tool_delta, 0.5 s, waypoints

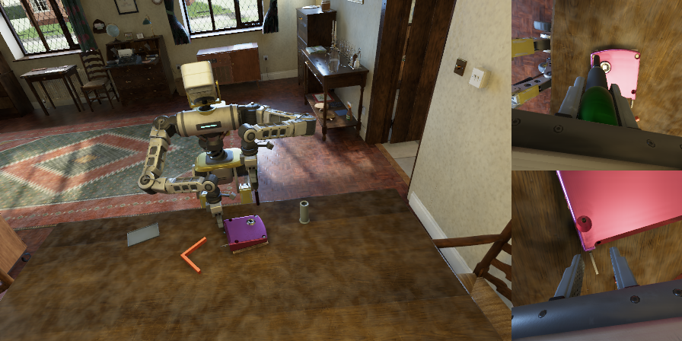R -264 920 947, 3 99 -11, 22 -12 -97, 37. L -86 712 988, 1 100 0, 2 0 -100, 34. Base. Camera 987, -6 57 82, 99 11 0

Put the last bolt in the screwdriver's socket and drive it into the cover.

R501500543 L500500499500500500490 B500500500
